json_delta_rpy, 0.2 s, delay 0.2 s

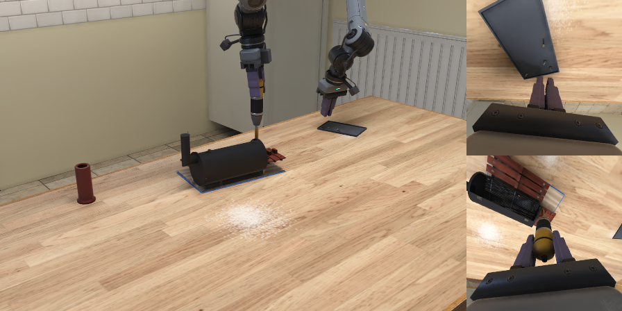R 327 -180 234, 10 6 -99, -50 87 0, 35. L 228 236 60, -27 5 -96, -20 -98 1, 8. Base. Camera 1435 -1183 647, -71 59 -38, 64 77 -1

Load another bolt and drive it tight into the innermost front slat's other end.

{"right": {"grip": 0.00}, "left": {"position": {"x": -2.6, "y": -4.2, "z": -12.7}, "rotation": {"roll": 0.6, "pitch": 1.5, "yaw": 5.8}, "grip": 0.09}}
